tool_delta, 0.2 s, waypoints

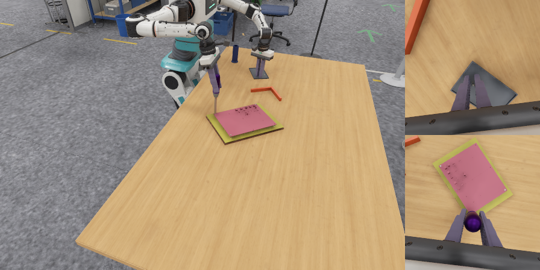R 69 605 1059, 25 96 -8, -34 0 -94, 32. L 358 768 1502, 0 100 0, -76 0 65, 12. Base. Camera 783, 0 64 76, 100 0 0

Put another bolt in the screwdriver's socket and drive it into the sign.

R500500498500499500468 L501500500500500500496 B500500500
